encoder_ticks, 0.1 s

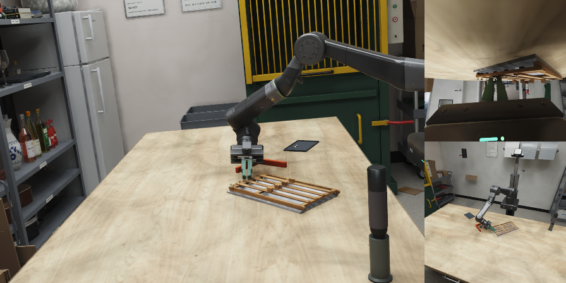R joints 18 80 40 57 87 51, 700 -50 799, 3 87 -49, -100 -1 -8, 6. Torso joints 479. Base. Camera 612 1558 1312, 11 -97 -24, -99 -9 -11
2253,2961,2502,2692,3043,2628,6,479,0,0,2048

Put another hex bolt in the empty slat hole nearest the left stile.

2253,2961,2503,2692,3043,2628,9,479,0,0,2048
